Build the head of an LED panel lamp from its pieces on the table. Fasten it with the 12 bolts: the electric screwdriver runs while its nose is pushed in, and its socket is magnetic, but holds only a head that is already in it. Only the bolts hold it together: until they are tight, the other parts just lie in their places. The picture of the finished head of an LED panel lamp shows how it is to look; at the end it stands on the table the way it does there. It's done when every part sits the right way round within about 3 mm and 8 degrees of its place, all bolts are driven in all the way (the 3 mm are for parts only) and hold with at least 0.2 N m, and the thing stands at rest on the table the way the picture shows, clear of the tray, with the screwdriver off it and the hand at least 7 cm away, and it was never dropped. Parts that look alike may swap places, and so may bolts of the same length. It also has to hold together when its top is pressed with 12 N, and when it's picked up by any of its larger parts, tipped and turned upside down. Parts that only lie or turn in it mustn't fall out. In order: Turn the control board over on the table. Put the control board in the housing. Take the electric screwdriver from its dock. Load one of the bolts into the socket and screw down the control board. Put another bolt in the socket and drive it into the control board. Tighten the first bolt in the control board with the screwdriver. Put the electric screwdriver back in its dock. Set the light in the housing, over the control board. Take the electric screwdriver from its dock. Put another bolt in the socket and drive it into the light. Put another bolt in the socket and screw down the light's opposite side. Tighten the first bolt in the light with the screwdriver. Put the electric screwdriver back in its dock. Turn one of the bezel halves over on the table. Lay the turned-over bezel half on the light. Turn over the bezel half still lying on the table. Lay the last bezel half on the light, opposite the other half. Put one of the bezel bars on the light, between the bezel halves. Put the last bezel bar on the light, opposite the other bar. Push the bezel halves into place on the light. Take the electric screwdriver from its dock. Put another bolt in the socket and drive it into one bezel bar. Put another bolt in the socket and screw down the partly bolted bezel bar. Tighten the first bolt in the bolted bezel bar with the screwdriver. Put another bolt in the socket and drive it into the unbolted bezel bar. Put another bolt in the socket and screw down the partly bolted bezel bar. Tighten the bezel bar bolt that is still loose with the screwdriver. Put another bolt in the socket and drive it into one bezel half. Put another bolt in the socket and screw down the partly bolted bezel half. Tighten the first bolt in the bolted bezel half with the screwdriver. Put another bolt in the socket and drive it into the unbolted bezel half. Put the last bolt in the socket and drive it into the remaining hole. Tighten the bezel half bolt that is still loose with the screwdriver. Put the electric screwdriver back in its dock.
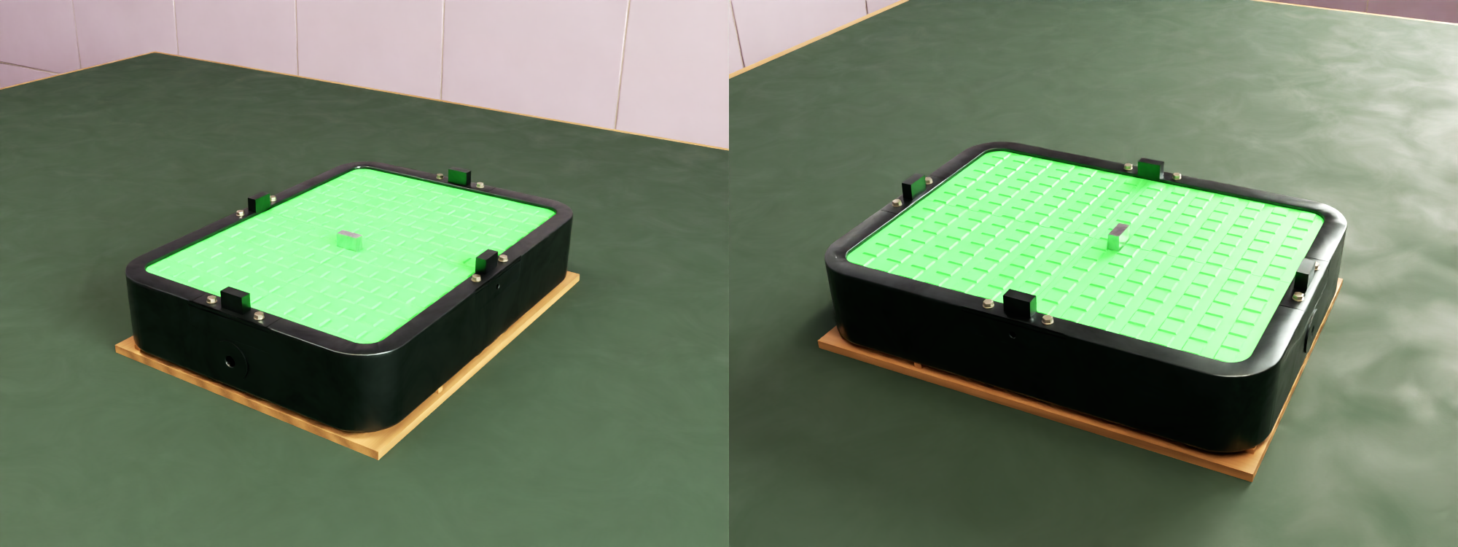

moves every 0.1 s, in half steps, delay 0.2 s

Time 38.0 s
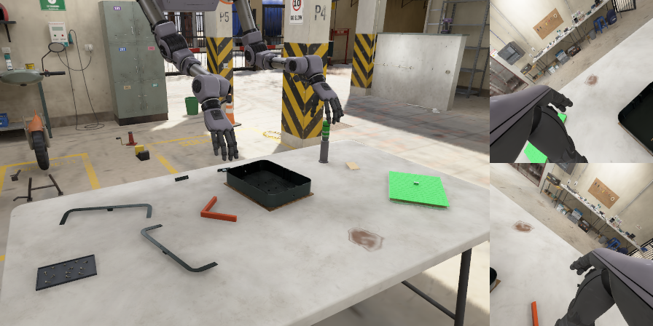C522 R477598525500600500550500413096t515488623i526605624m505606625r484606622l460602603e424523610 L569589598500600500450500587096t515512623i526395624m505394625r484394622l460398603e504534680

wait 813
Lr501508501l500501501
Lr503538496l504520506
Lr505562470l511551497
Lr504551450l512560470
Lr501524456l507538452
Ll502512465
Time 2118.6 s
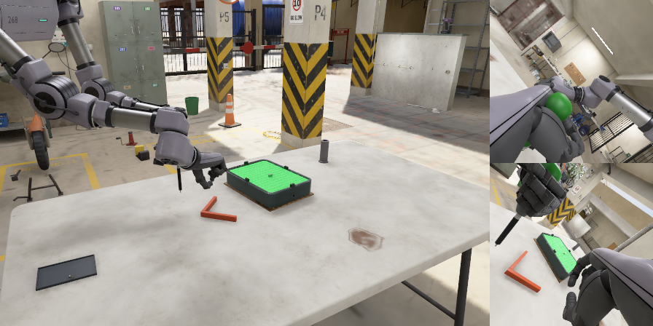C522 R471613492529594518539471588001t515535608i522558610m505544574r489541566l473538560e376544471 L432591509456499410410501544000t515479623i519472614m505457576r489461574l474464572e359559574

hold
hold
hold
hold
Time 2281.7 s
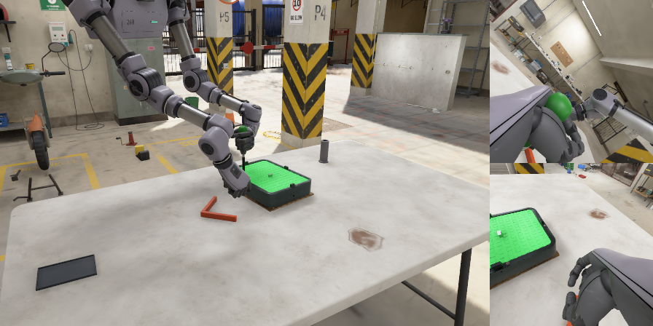C522 R484636527478587544590535475001t516535608i522558610m505544574r489540566l473538559e411548546 L480599560428500431431501572000t515479623i519472614m505457576r489461574l474464572e438559645

hold
hold
hold
hold
hold
hold
hold
hold
hold
hold
hold
hold
hold
hold
hold
Li499514487
hold
hold
Li499515487
hold
hold
hold
hold
hold
hold
hold
hold
hold
hold
hold
hold
hold
hold
hold
hold
Li499514487
hold
hold
Li499515487
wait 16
Li499514487
hold
hold
Li499515487
hold
hold
hold
hold
hold
hold
hold
B500500499
B500500498
hold
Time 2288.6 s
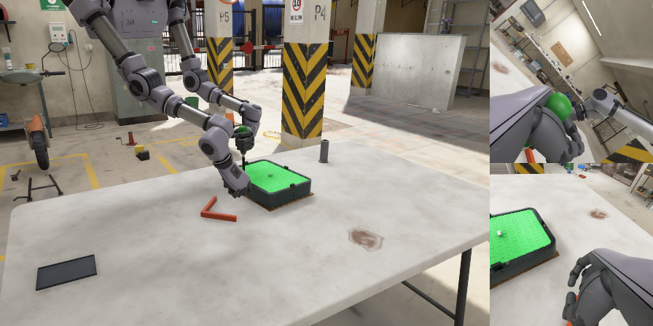C522 R484636527478587544590535475001t516535608i522558610m505544574r489540566l473538559e411548546 L480599560428500431431501572000t515478623i519472614m505457576r489461574l474464572e438559645

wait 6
Li499514487
hold
hold
Li499515487
hold
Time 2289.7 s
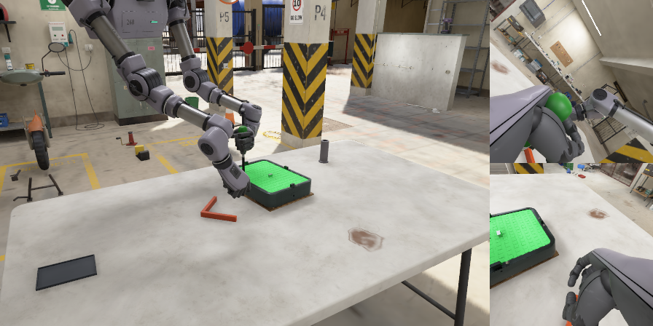C522 R484636526479587544590535475001t516535608i522558610m505544574r489540566l473538559e411548546 L480599560428500431431501572000t515479623i519472614m505457576r489461574l474464572e438559645

hold
hold
hold
hold
hold
hold
hold
hold
hold
hold
hold
hold
hold
hold
hold
Li499514487
hold
hold
Li499515487
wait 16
Li499514487
R500502500 L500502500
R500506500e500506500 L500506500e500506500
R500508500e500510500 L500508500i499515487
R500506500
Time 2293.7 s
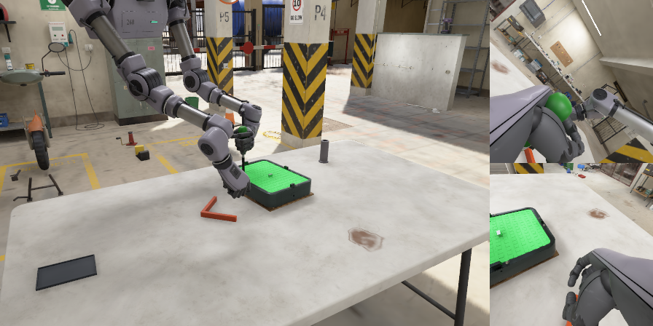C522 R484637526479587544590535475001t516535608i522558610m505544574r489540566l473538559e411548546 L480600560428500431431501572000t515479623i519472614m505457576r489461574l474464572e439560645

hold
hold
hold
hold
hold
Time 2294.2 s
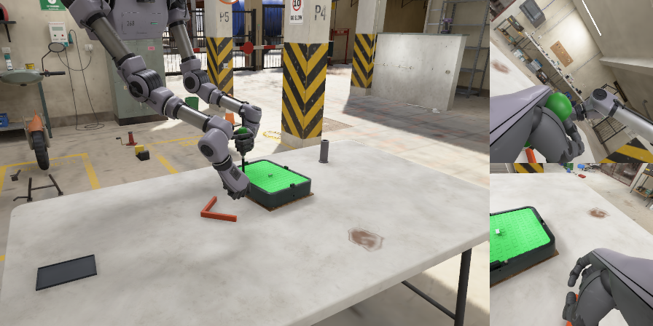C522 R484637526479587544590535475001t516535608i522558610m505544574r489540566l473538559e411549546 L480601560428500431431501572000t515478623i519472614m505457576r489461574l474464572e438560645

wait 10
Li499514487
hold
hold
R500502500e500506500 L502502500i499515487
R500506500 L502506500
R500508500e500510500 L500508500e500510500
